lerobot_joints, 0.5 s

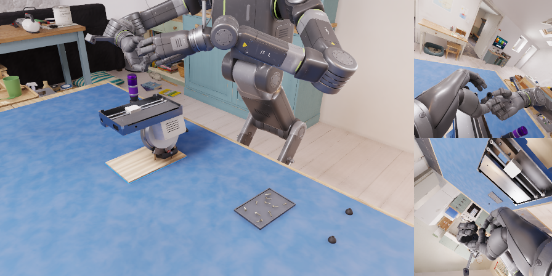R joints 63 37 -65 93 127 -40 117, 505 33 372, 6 91 41, 9 41 -91, 5, tips 18 33 106, 18 62 107, 6 45 64, -10 42 57, -22 41 52. L joints 56 47 -48 108 81 -38 64, 506 57 381, -6 -91 -41, -99 9 -5, 36, tips 15 -21 124, 23 -72 125, 7 -72 125, -10 -40 66, -22 -39 59. Torso joints 345. Base. Camera 1058 834 621, -62 -62 -49, -71 70 0
{"right_j1.pos": 63.5, "right_j2.pos": 36.6, "right_j3.pos": -65.2, "right_j4.pos": 93.2, "right_j5.pos": 127.1, "right_j6.pos": -39.8, "right_j7.pos": 117.1, "right_grip.pos": 6, "right_thumb_x.pos": 17.7, "right_thumb_y.pos": 32.8, "right_thumb_z.pos": 106.2, "right_index_x.pos": 18.2, "right_index_y.pos": 61.8, "right_index_z.pos": 107.0, "right_middle_x.pos": 6.2, "right_middle_y.pos": 44.6, "right_middle_z.pos": 63.5, "right_ring_x.pos": -10.4, "right_ring_y.pos": 42.1, "right_ring_z.pos": 56.8, "right_little_x.pos": -21.5, "right_little_y.pos": 41.3, "right_little_z.pos": 51.8, "left_j1.pos": 55.9, "left_j2.pos": 47.3, "left_j3.pos": -48.1, "left_j4.pos": 108.3, "left_j5.pos": 80.9, "left_j6.pos": -37.8, "left_j7.pos": 63.6, "left_grip.pos": 37, "left_thumb_x.pos": 15.2, "left_thumb_y.pos": -21.4, "left_thumb_z.pos": 124.1, "left_index_x.pos": 23.5, "left_index_y.pos": -72.1, "left_index_z.pos": 125.1, "left_middle_x.pos": 6.6, "left_middle_y.pos": -72.5, "left_middle_z.pos": 125.4, "left_ring_x.pos": -9.7, "left_ring_y.pos": -40.2, "left_ring_z.pos": 65.9, "left_little_x.pos": -21.6, "left_little_y.pos": -39.4, "left_little_z.pos": 59.5, "t1.pos": 345.2, "forward.pos": 0.0, "left.pos": 0.0, "turn_left.pos": 0.0}

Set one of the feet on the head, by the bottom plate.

{"right_j1.pos": 63.5, "right_j2.pos": 36.6, "right_j3.pos": -65.2, "right_j4.pos": 93.2, "right_j5.pos": 127.0, "right_j6.pos": -39.8, "right_j7.pos": 117.1, "right_grip.pos": 0, "right_thumb_x.pos": 18.1, "right_thumb_y.pos": 36.4, "right_thumb_z.pos": 104.9, "right_index_x.pos": 18.5, "right_index_y.pos": 58.4, "right_index_z.pos": 105.6, "right_middle_x.pos": 6.2, "right_middle_y.pos": 44.5, "right_middle_z.pos": 63.5, "right_ring_x.pos": -10.6, "right_ring_y.pos": 42.4, "right_ring_z.pos": 56.5, "right_little_x.pos": -21.1, "right_little_y.pos": 41.3, "right_little_z.pos": 51.8, "left_j1.pos": 56.2, "left_j2.pos": 46.2, "left_j3.pos": -48.7, "left_j4.pos": 108.0, "left_j5.pos": 78.9, "left_j6.pos": -37.9, "left_j7.pos": 64.7, "left_grip.pos": 38, "left_thumb_x.pos": 15.4, "left_thumb_y.pos": -21.8, "left_thumb_z.pos": 124.2, "left_index_x.pos": 23.5, "left_index_y.pos": -72.3, "left_index_z.pos": 125.1, "left_middle_x.pos": 6.6, "left_middle_y.pos": -72.9, "left_middle_z.pos": 125.0, "left_ring_x.pos": -9.7, "left_ring_y.pos": -40.2, "left_ring_z.pos": 65.9, "left_little_x.pos": -21.4, "left_little_y.pos": -39.4, "left_little_z.pos": 59.6, "t1.pos": 345.2, "forward.pos": 0.0, "left.pos": -0.2, "turn_left.pos": 0.0}
